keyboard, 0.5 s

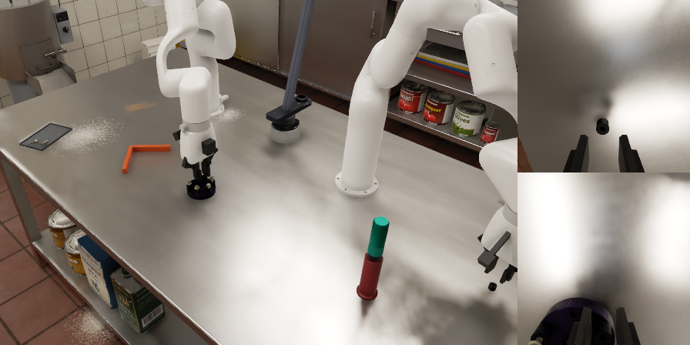R -165 817 1133, 2 100 -1, 70 -1 72, 23. L 537 793 731, 0 100 0, -60 0 80, 29. Camera 861, 0 59 81, 100 0 0

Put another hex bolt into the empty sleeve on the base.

R> a1 r18
